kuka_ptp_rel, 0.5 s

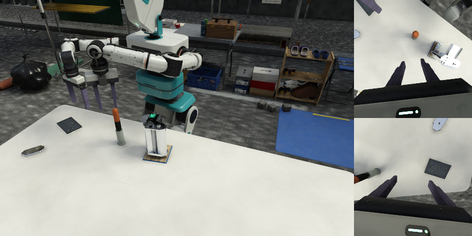R joints 96 49 -88 102 -84 95 57, 461 -230 201, 0 1 -100, -6 -100 -1, 110. L joints 106 15 -84 70 101 -104 -72, 515 66 309, 1 0 -100, -77 64 -1, 54. Torso joints 337. Base. Camera 1114 838 887, -68 -45 -58, -54 84 -2

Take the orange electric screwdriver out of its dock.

R: PTP_REL {A1 -4.68, A2 10.31, A3 -2.77, A4 2.79, A5 -4.56, A6 -5.14, A7 -14.73}
L: PTP_REL {A1 0.82, A2 -0.12, A3 0.47, A4 4.39, A5 1.74, A6 0.07, A7 -15.47}
SET_torso({t1 -3.3})
